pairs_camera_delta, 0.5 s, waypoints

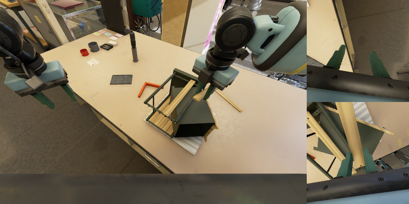R 176 -30 422, 1 62 78, 58 63 -51, 25. L -298 -4 387, 0 62 79, -87 39 -30, 56. Base. Head 0 52. Camera 571, 0 -62 -79

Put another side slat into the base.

R: position x=-124 y=-23 z=+18 rotation rx=+0.6 ry=-10.7 rz=-13.1 grip=-10 | L: position x=+0 y=+0 z=+0 rotation rx=+0.1 ry=+0.0 rz=+0.0
